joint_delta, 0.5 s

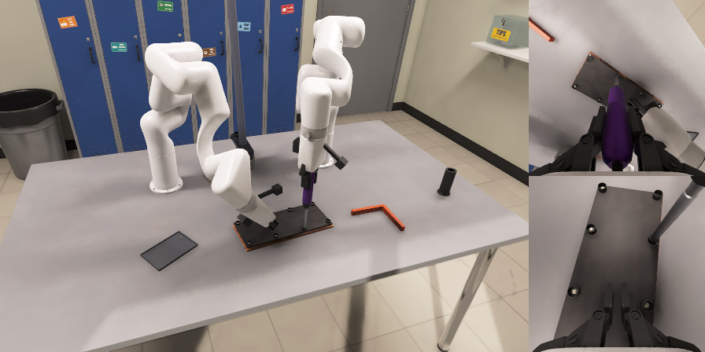R joints 42 22 -17 128 68 47 46, 441 -33 44, -16 59 -79, 97 26 0, 10. L joints 32 4 0 115 0 61 72, 474 76 215, 1 0 -100, 65 -76 1, 30. Camera 1318 -363 816, -80 28 -54, 32 95 2

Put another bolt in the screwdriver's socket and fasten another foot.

R500504501500503498497500 L500500500508500491500470
